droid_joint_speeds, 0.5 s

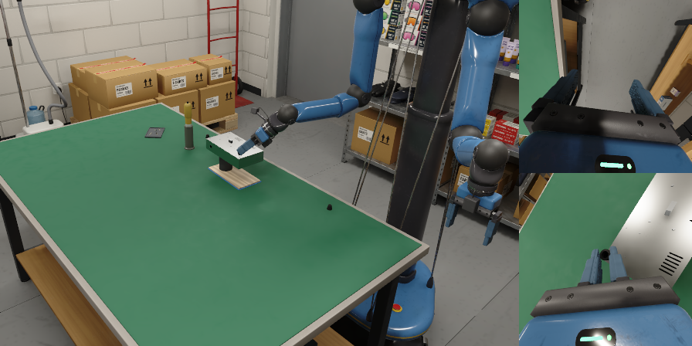R joints 14 -8 99 -26 -48 -129, 501 -399 172, 57 -48 -66, -76 -62 -20, 19. L joints 34 15 99 0 -114 -34, 439 462 252, 0 0 -100, 0 100 0, 94. Torso joints 815. Base. Camera 1547 851 965, -59 -65 -48, -75 66 3

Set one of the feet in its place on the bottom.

[0.00, 0.00, -0.05, -0.02, 0.04, 0.02, 1.00, 0.00, 0.00, 0.00, 0.00, 0.00, 0.00, 0.00, 0.000, 0.000, 0.000, 0.000]
